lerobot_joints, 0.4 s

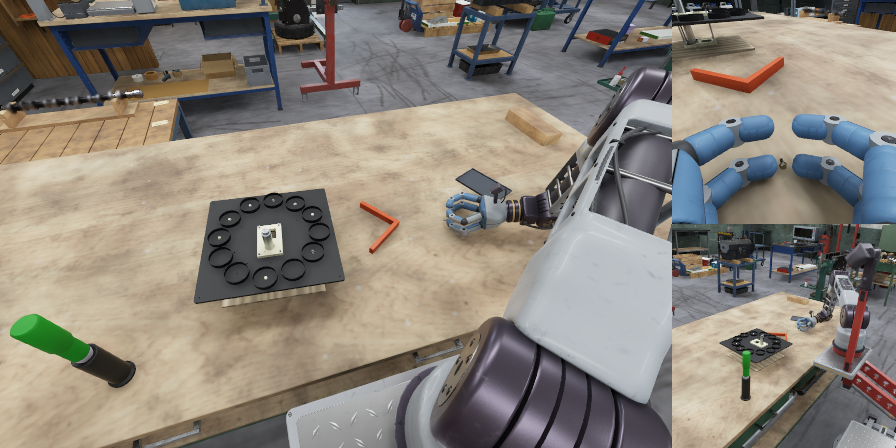R joints 55 71 84 60 85 -68, 751 -290 27, 48 83 -29, 87 -50 0, 13, tips 18 -14 130, 18 14 131, -18 14 131, -18 -14 131. Torso joints 405. Base. Head -16 48. Camera 290 168 614, 64 -18 -74, -27 -96 0
{"j1.pos": 55.0, "j2.pos": 70.9, "j3.pos": 84.5, "j4.pos": 60.4, "j5.pos": 84.6, "j6.pos": -67.6, "grip.pos": 10, "thumb_x.pos": 18.3, "thumb_y.pos": -14.5, "thumb_z.pos": 130.3, "index_x.pos": 18.4, "index_y.pos": 14.0, "index_z.pos": 130.6, "middle_x.pos": -18.4, "middle_y.pos": 14.2, "middle_z.pos": 130.5, "ring_x.pos": -18.4, "ring_y.pos": -13.7, "ring_z.pos": 130.5, "t1.pos": 405.0, "forward.pos": 0.0, "left.pos": 0.0, "turn_left.pos": 0.0, "pan.pos": -15.9, "tilt.pos": 48.0}

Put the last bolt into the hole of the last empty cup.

{"j1.pos": 55.4, "j2.pos": 71.7, "j3.pos": 84.3, "j4.pos": 61.4, "j5.pos": 85.9, "j6.pos": -68.2, "grip.pos": 10, "thumb_x.pos": 18.3, "thumb_y.pos": -14.4, "thumb_z.pos": 130.3, "index_x.pos": 18.4, "index_y.pos": 14.3, "index_z.pos": 130.5, "middle_x.pos": -18.4, "middle_y.pos": 14.1, "middle_z.pos": 130.6, "ring_x.pos": -18.4, "ring_y.pos": -14.4, "ring_z.pos": 130.4, "t1.pos": 405.0, "forward.pos": 0.0, "left.pos": 0.1, "turn_left.pos": 0.0, "pan.pos": -15.8, "tilt.pos": 48.0}
